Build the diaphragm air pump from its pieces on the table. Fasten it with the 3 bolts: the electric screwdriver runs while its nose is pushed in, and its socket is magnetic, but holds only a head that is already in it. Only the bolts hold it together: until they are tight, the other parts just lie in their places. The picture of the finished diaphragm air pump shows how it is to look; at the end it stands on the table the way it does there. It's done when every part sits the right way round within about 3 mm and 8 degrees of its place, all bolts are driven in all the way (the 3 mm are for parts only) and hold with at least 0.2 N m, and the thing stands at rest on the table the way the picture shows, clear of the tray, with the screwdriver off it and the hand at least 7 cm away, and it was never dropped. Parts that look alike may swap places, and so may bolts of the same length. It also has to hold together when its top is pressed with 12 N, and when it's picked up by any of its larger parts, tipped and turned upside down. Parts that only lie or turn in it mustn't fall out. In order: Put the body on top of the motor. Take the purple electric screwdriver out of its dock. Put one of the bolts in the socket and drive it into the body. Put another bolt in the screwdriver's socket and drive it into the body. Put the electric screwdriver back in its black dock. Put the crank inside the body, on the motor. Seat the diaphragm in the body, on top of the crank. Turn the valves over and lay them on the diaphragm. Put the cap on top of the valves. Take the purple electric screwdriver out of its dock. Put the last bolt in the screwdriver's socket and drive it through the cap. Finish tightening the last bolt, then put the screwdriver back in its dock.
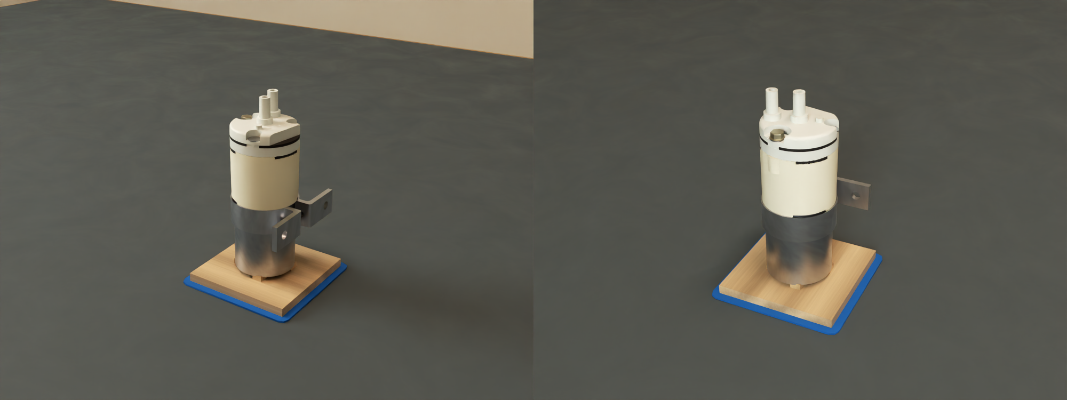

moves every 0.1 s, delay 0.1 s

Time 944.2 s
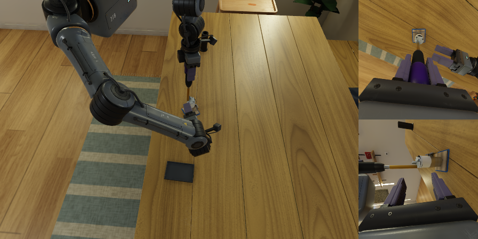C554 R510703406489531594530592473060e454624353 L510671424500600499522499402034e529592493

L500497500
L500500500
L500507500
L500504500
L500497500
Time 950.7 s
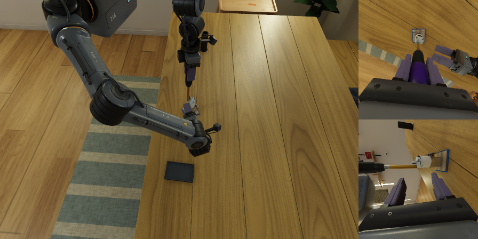C554 R510703406489531595530592473060e454624353 L510671424500600499522499402034e529592494

L500497500
L500500500
L500507500
L500504500
L500497500
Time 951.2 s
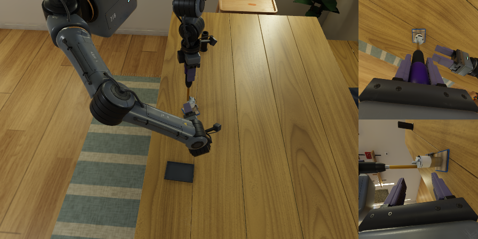C554 R510703406489531594530592473060e454624353 L510671424500600499522499403034e529592493

L500500501
L500507500
L500504500
L500497500
L500500500
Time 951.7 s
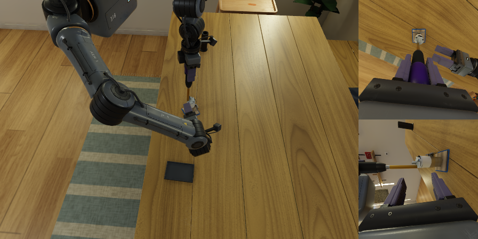C554 R510702406489531594530592473060e454624353 L510671424500600499523499403034e529592493

L500507500
L500504500
L500497500
L500500500
L500507500
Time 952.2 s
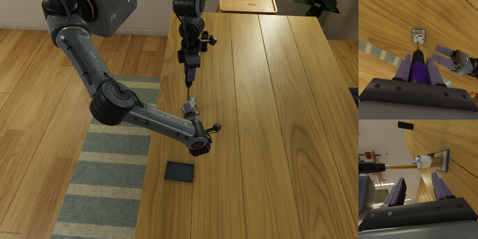C554 R510703406489531594530592473060e454624353 L510671424500600499523499403034e529592493

L500504500
L500497500
L500500500
L500507500
L500504500
